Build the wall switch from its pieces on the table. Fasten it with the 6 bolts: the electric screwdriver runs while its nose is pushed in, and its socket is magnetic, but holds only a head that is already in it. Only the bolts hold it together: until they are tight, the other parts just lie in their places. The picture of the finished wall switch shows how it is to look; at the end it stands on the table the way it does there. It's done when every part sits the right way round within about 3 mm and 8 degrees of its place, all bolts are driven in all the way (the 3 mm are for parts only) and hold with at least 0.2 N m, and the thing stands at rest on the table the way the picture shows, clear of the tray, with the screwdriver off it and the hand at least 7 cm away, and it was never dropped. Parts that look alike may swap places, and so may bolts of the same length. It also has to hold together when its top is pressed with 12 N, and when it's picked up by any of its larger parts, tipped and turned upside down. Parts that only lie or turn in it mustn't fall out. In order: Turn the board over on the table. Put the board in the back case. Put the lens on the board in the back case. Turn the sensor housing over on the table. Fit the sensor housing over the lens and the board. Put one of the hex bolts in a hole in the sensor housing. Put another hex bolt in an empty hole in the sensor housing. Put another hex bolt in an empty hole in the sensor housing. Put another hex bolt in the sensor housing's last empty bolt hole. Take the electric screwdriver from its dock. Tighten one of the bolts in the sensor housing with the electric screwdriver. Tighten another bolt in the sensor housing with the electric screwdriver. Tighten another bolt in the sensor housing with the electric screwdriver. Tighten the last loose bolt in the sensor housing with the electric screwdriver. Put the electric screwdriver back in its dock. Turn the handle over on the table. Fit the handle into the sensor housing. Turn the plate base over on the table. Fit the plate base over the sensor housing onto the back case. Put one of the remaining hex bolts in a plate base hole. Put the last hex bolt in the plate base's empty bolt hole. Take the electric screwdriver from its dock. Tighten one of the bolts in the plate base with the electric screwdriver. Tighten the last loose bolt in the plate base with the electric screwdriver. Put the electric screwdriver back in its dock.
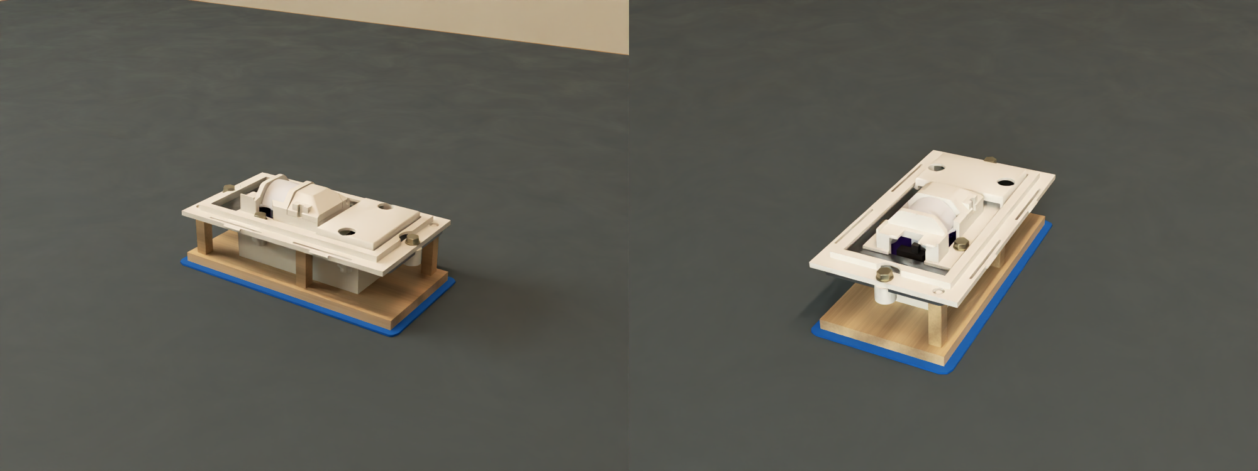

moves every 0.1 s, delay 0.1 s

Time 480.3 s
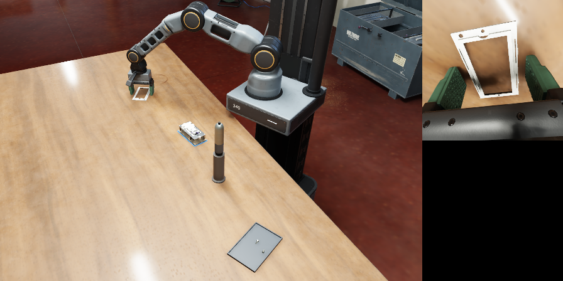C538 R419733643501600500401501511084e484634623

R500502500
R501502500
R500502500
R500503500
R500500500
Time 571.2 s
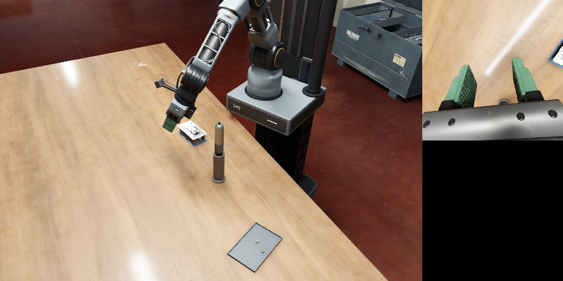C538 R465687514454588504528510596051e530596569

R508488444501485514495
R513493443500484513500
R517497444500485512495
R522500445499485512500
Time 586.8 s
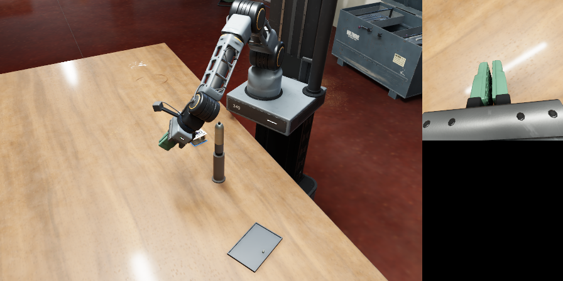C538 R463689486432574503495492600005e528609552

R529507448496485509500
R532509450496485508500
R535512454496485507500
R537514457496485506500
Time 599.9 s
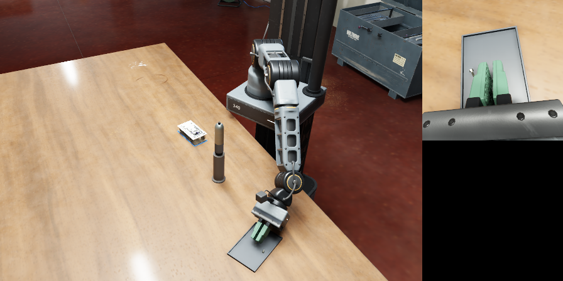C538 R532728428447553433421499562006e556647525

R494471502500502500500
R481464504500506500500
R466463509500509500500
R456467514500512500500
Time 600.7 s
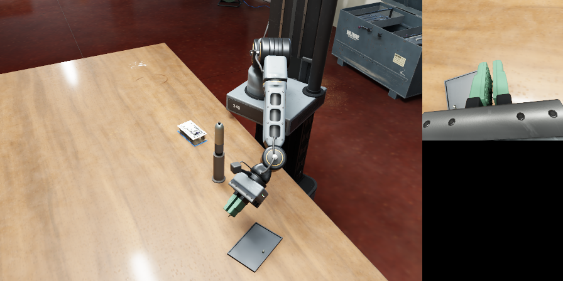C538 R509705436434553447437499578006e548629532

R454479531503515497500
R456480534503515497500
R458482538503515497500
R461485540504515496500
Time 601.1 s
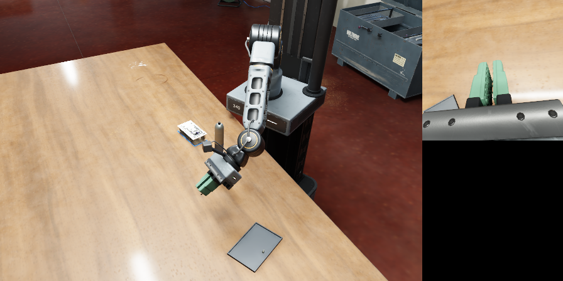C538 R490696449426557464455498589006e541621537

R462488542504515495500
R464490544504515494500
R466492546504515493500
R469493549504515492500
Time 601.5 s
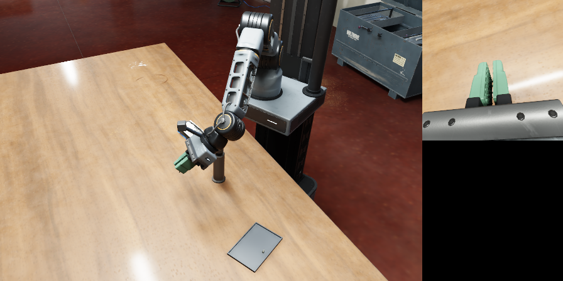C538 R472690470425565486478496597006e533613546

R473495551504514491500
R476497552503514490500
R478499554503515488500
R480502556503515487500
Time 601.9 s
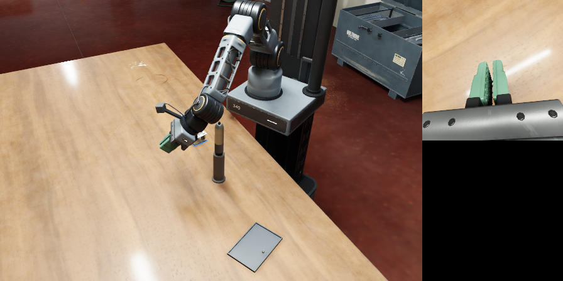C538 R462689488432574502495493600006e529608553

R484504556502514487500
R489507556501514486500
R494509556500514484500
R498510557499515483500
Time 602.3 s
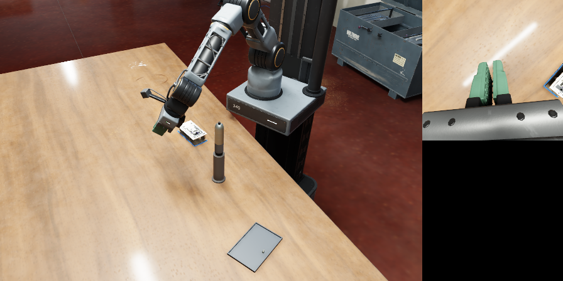C538 R455690512450585516514489598006e523603562

R502511557497515482500
R506514555495515482500
R509517553492516482500
R513519552490517481500
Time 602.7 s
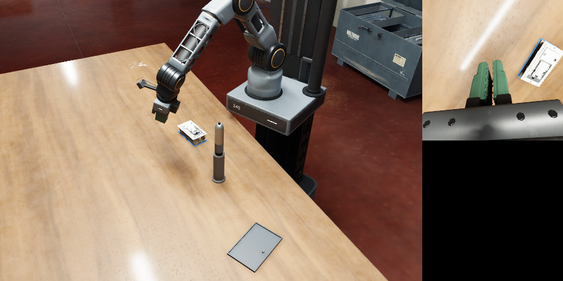C538 R455695536478595520532488594006e519600572

R516521550488518482500
R518522546486520483500
R519525544484522485500
R519527542483524487500
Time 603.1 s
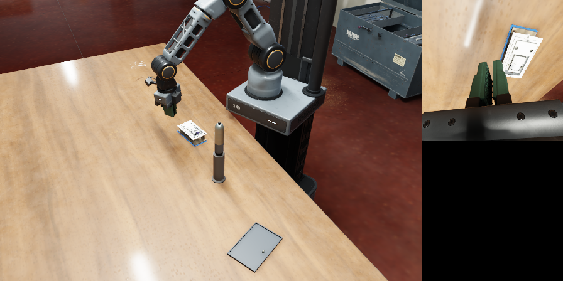C538 R462704558507600504554492584006e515598583

R518530537485524490500
R513530528489520494500
R508529518494513497500
R503523507498505499500
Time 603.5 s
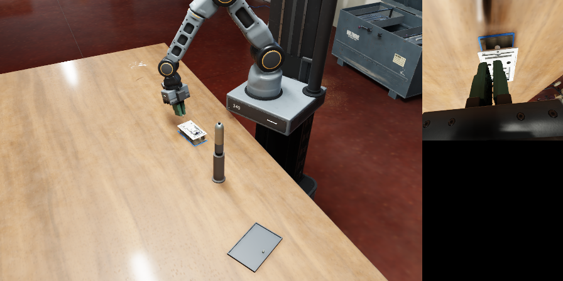C538 R469717573519596478578499563006e509600593

R501514501
R500506500500500500500
hold
hold
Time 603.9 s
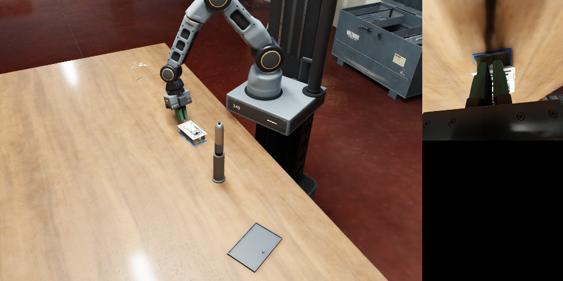C538 R470723575519595475580500559006e504604594

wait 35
R499501500
R499502500
R499503500
R499503500
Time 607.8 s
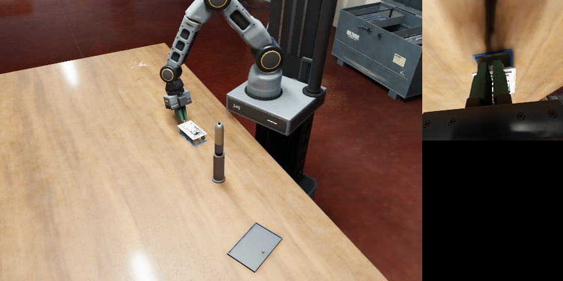C538 R470724575519595475580500559006e504604594

R499502500
R500502500
R500502500
R500502500
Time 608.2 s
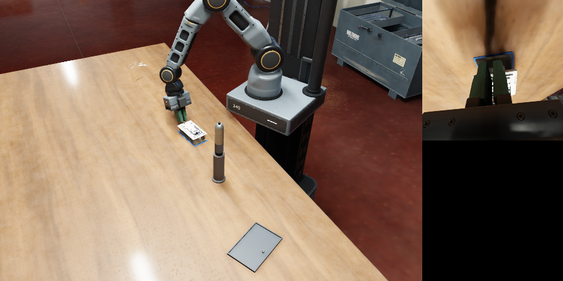C538 R470725575519595475580500559006e503605594

R500502500
R500502500
R500502500
R500502500
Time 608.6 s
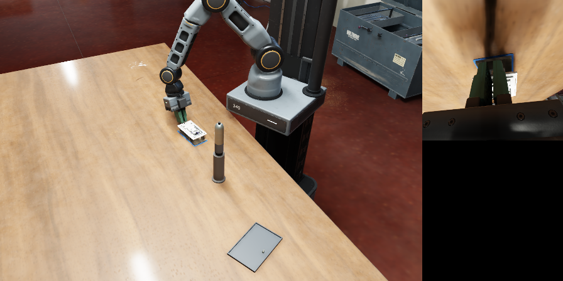C538 R470726575519595475580500559006e502605594

R500502500
R500500500
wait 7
R500501500
hold
R500502500
hold
hold
R500501501
hold
R499502500
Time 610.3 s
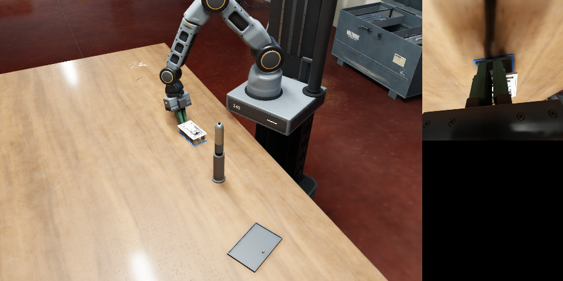C538 R470726575519595474580500559006e502605594

hold
R499501499
hold
R500501499
R500501500
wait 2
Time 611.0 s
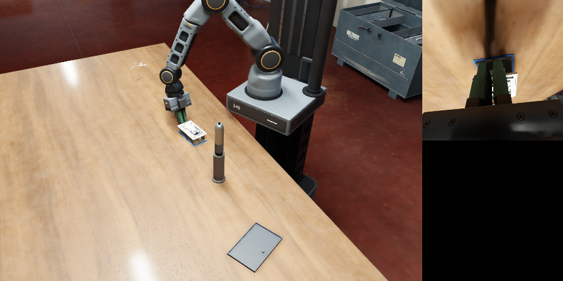C538 R470726575519595474580500559006e502606594

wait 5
R500501500500500500506
hold
R500500500
hold
hold
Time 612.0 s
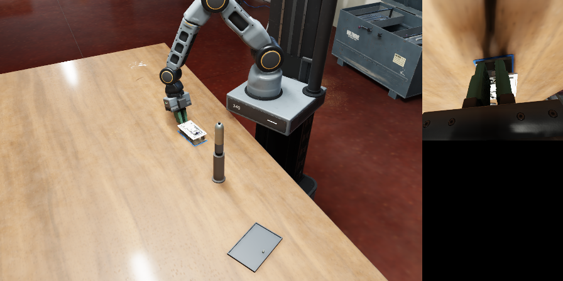C538 R470726575519595474580500559012e502606594

hold
hold
hold
hold
hold
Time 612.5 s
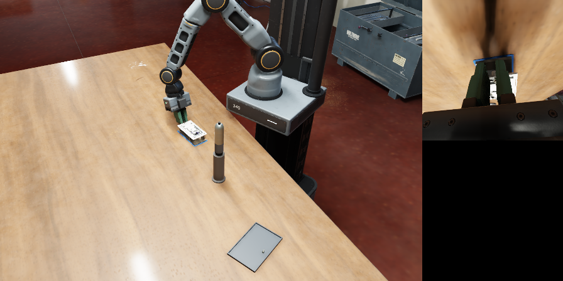C538 R470726575519595474580500559012e502605594

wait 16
R500499500
R500493500
R500484500
R500477501
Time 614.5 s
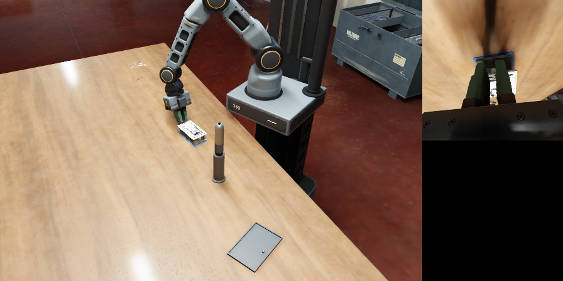C538 R470724575519595474580500559012e503605594

R501474501
R500478500
R500484500
R500491500
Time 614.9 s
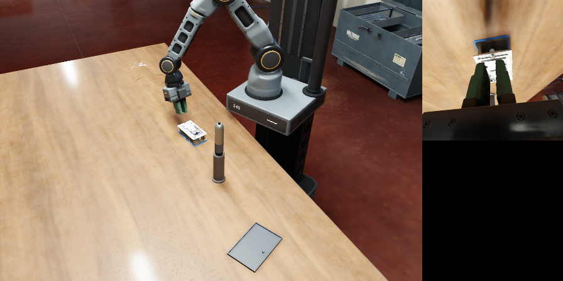C538 R470714575519595475581500559012e510599595

hold
hold
hold
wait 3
R500500499 B500500503
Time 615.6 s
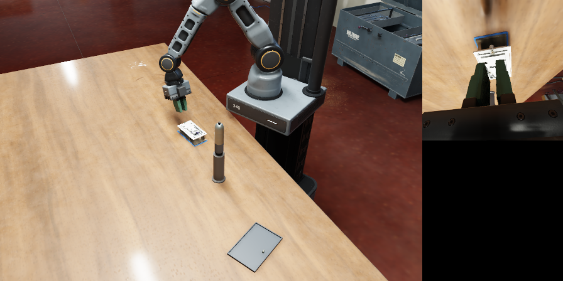C538 R470713575519595475580500559012e511598596

R501500497500499500500 B500500510
R503500493500498500500 B500500519
R505500490500497500500 B500500528
R506500488500496500500 B500500537
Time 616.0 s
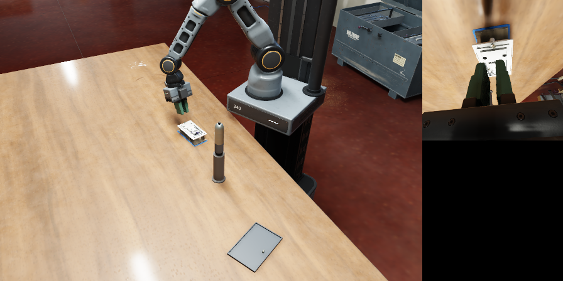C538 R473713568521595476576500565012e513598592

R506500487500496500500 B500500545
R507500488500496500500 B500500551
R507500490500497500500 B500500557
R507500491500497500500 B500500564
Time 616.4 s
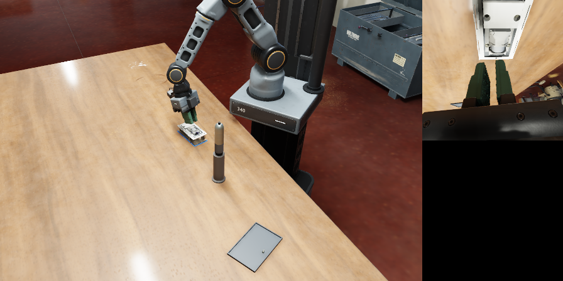C538 R484713551525595481561500579012e517598582

R507500491500497500500 B500500570
R507500492500497500500 B500500574
R506500494500497500500 B500500579
R505500496 B500500581
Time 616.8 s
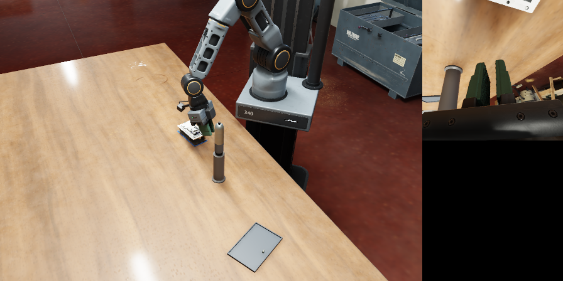C538 R500713535529595487542499591012e524598574

R505500497500498500500 B500500584
R504500497 B500500586
R504500498500499500500 B500500587
R502500499 B500500584
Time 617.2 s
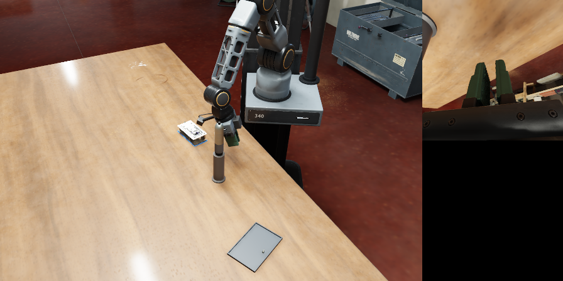C538 R523713520531595495516499599012e536598565

R500500500 B500500584
R499500500 B500500582
R498500501 B500500579
R496500501500501500500 B500500574
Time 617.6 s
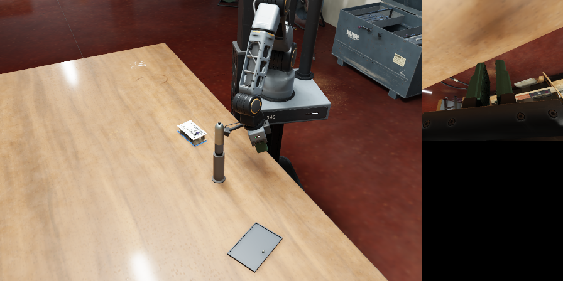C538 R550713513531595504489499599012e552598559

R494500501500502500500 B500500569
R492500500500503500500 B500500564
R491500500500503500500 B500500557
R491500500500502500500 B500500551
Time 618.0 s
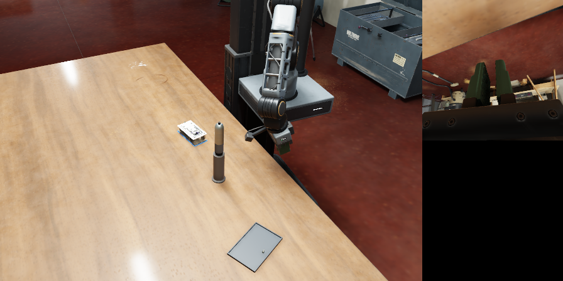C538 R566713512530595509474499596012e561598558

R490500500500502500500 B500500544
R489499500500503500500 B500500536
R488499500500504500500 B500500528
R487500499500504500500 B500500520
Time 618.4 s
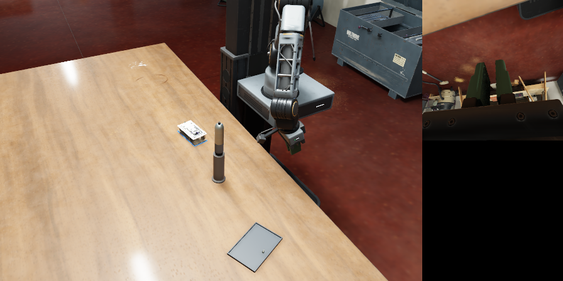C538 R572713513530595511467499594012e564598558

R486501499500504500500 B500500511
R486500499500504500500 B501500503
R487499499500503500500 B506500500
R491500499500502500500 B513500499
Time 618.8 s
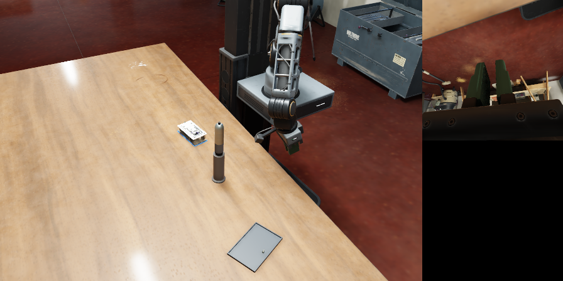C538 R570713512530595510470499595012e564598558

R495501499500502500500 B521500499
B528500499
B535500499
B542500500
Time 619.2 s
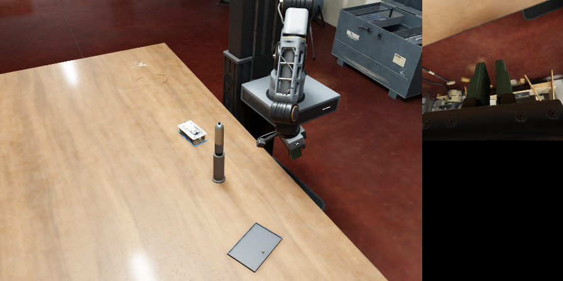C538 R572713504531595509472500596012e567598551

B548500500
B554500500
B558500499
B563500499
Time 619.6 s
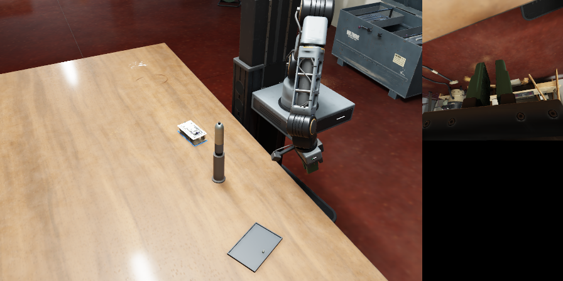C538 R583713486530595509472500596012e577598534

B568500500
B570500500
B571500500
B573500499
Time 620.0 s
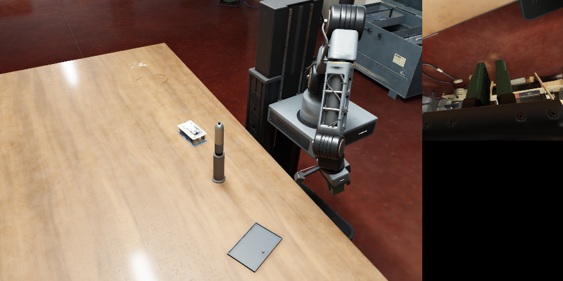C538 R598713461530595509472500596012e591598510

R500500499 B574500499
B573500499
B574500500
B572500500
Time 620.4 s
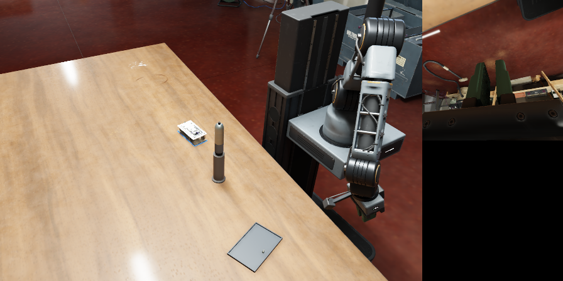C538 R615713431530595509472500596012e610598477

B569500499
B565500499
B561500499
B556500500
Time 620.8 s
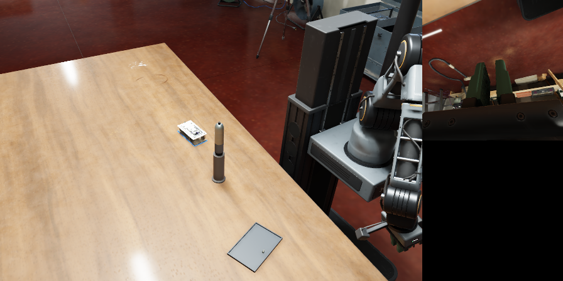C538 R628713409530595509472500596012e621598458

B551500500
B546500500
B539500500
B532500500
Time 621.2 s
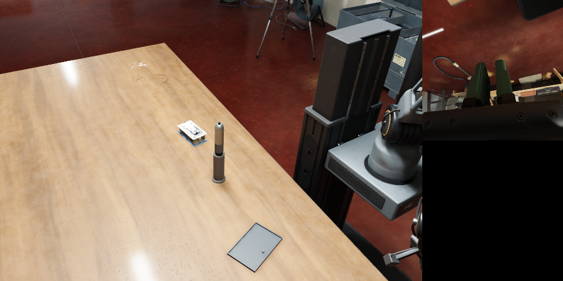C538 R638713391530595509472499596012e632598439

B525500500
B518500499
B511500500
R499500500 B504500497
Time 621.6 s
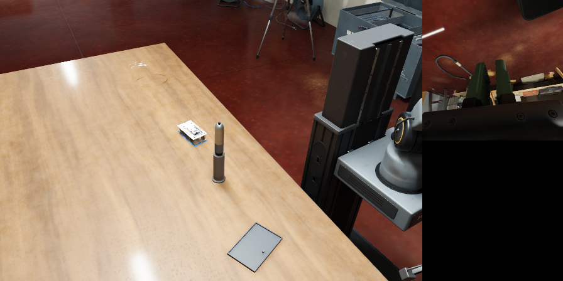C538 R643713382530595509473499596012e638598429

R496500501500501500500 B500500487
R489500500500503500500 B499500469
R481500500500505500500 B499500452
R476500501500506500500 B500500439
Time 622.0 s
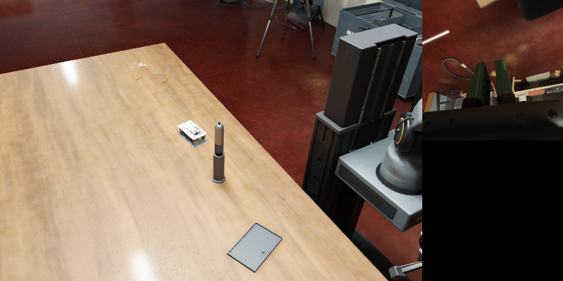C538 R635713382531595507481499598012e635598428

R477500503500506500500 B500500432
R484500503500505500500 B500500432
R492500503 B500500437
R501500500 B500500447
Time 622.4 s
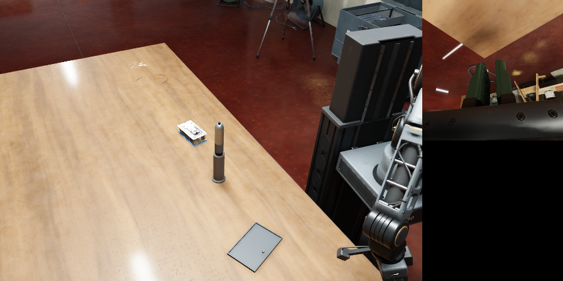C538 R607713388532595498508500600012e621599432

R509500496500498501500 B500500461
R516500494500495501500 B500500479
R522500492500493500500
R522500492500493500500
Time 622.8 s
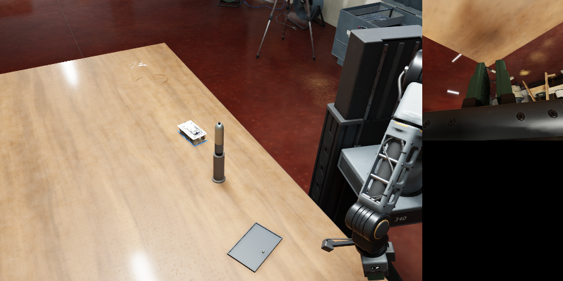C538 R602713390531595496513500599012e617599434

R516499494500495500500
R509499496
R504500498500499500500
hold
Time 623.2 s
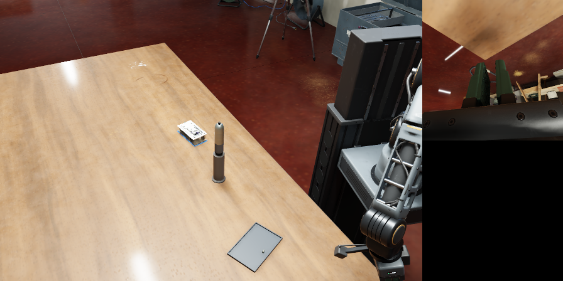C538 R609713387531595498507500600012e620598432

hold
hold
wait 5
R496499500502502499512
R488496500507508498500
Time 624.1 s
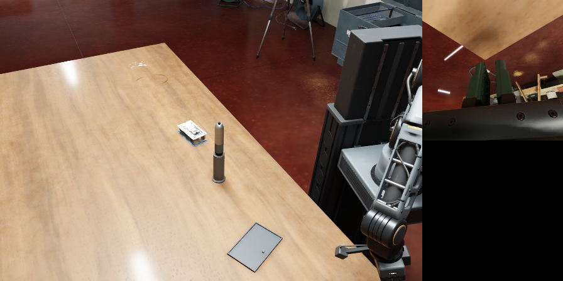C538 R609713387531595499507499600012e620598432

R475494501515514498500
R462494503522521499500
R452495508527526502500
R448496513529527505500
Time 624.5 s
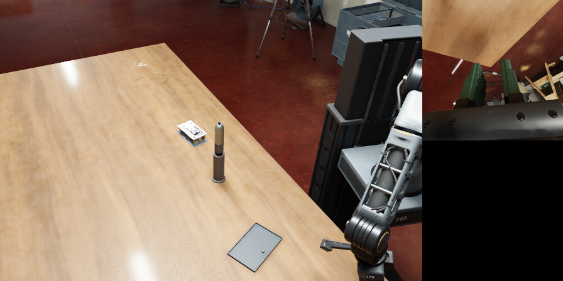C538 R596710388534593514530475592024e615602429

R448499517529527507500
R448504520529527510500
R449507523529526512500
R452508525529525514500
